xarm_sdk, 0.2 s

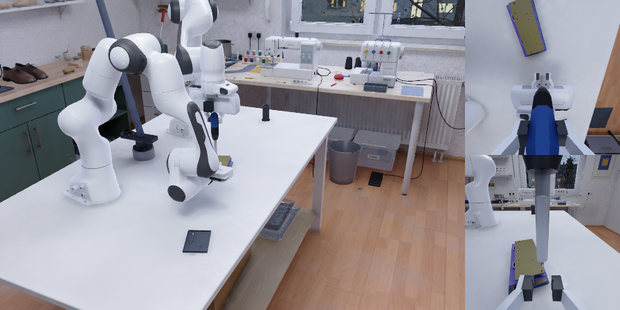R 440 -126 860, 0 100 -5, 100 0 0, 20. L 441 -114 1042, -1 0 -100, 100 0 -1, 28. Camera 1158 -1452 1587, -40 82 -42, 90 42 -2
right.set_servo_cartesian([440.0, -125.8, 860.3, -174.8, -87.3, 84.7])
right.set_gripper_position(212)
left.set_servo_cartesian([441.0, -114.0, 1041.7, -179.6, 0.0, 89.8])
left.set_gripper_position(298)

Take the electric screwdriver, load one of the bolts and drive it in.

right.set_servo_cartesian([440.0, -125.8, 860.4, -174.9, -87.3, 84.8])
left.set_servo_cartesian([441.1, -97.0, 1037.7, -179.6, 0.0, 89.9])
left.set_gripper_position(0)
